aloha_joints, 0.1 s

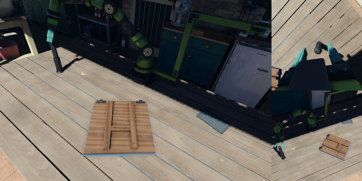R joints 46 38 -26 60 6 81 -63, 328 -489 240, 31 -19 -93, -53 -85 -1, 70. Camera 792 431 593, -67 -40 -62, -57 82 8
[0.801, 0.667, -0.457, 1.051, 0.113, 1.406, -1.097, 0.74]

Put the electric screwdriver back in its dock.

[0.812, 0.669, -0.462, 0.964, 0.069, 1.504, -1.104, 0.74]
